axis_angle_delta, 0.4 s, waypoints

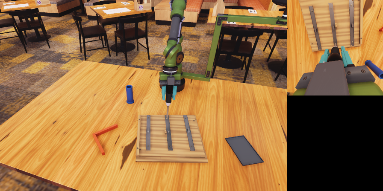R 341 41 163, 23 6 -97, 35 -94 2, 39. Camera 1059 164 720, -75 -26 -60, -31 95 -2

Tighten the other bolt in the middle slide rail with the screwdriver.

position: -0.3 -0.3 -0.4; rotation: -0.07 0.92 0.40 1.1; gripper: 2.9
